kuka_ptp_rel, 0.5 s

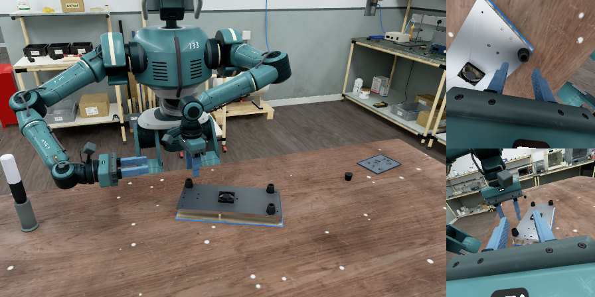R joints 54 59 -79 85 -6 64 -114, 449 -165 171, 0 100 0, 100 0 0, 44. L joints 94 11 -108 98 -89 72 6, 399 -13 102, 0 0 -100, -98 -18 0, 44. Torso joints 373. Base. Camera 1296 -184 656, -85 26 -47, 29 96 1

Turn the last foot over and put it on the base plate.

R: PTP_REL {A1 0.12, A2 0.14, A3 0.03, A4 0.22, A5 0.01, A6 -0.08, A7 0.16}
L: PTP_REL {A1 2.94, A2 18.47, A3 -3.43, A4 9.43, A5 -1.06, A6 -1.43, A7 5.55}
SET_torso({t1 -1.5})
